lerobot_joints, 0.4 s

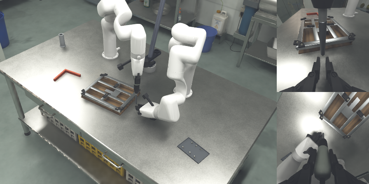R joints 54 34 6 66 -4 80 104, 401 206 1017, 1 1 -100, -70 -72 -1, 31. L joints -7 24 -10 137 64 78 -163, 403 239 812, -8 -91 -41, -100 8 0, 14. Camera 1370 960 1989, -60 -46 -66, -63 78 3
{"right_j1.pos": 53.5, "right_j2.pos": 33.9, "right_j3.pos": 6.2, "right_j4.pos": 65.6, "right_j5.pos": -3.5, "right_j6.pos": 80.1, "right_j7.pos": 103.6, "right_grip.pos": 35, "left_j1.pos": -7.3, "left_j2.pos": 23.7, "left_j3.pos": -10.4, "left_j4.pos": 136.9, "left_j5.pos": 63.7, "left_j6.pos": 77.6, "left_j7.pos": -162.7, "left_grip.pos": 16}

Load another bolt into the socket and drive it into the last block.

{"right_j1.pos": 53.8, "right_j2.pos": 35.0, "right_j3.pos": 6.2, "right_j4.pos": 60.4, "right_j5.pos": -3.6, "right_j6.pos": 84.2, "right_j7.pos": 103.6, "right_grip.pos": 0, "left_j1.pos": -10.7, "left_j2.pos": 24.8, "left_j3.pos": -12.9, "left_j4.pos": 133.3, "left_j5.pos": 58.7, "left_j6.pos": 81.6, "left_j7.pos": -162.2, "left_grip.pos": 16}
